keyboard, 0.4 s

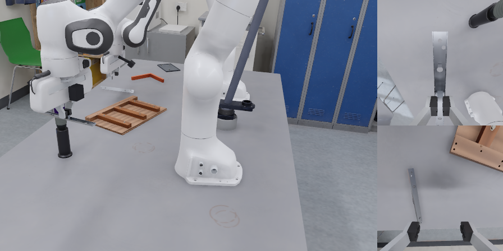R -335 526 1596, 0 100 0, -23 0 -97, 60. L -311 389 847, 0 100 -2, 37 2 93, 7. Camera 632, 2 44 90, 100 -5 0

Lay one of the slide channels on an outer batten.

L> d4 r7 w88 e2 x7
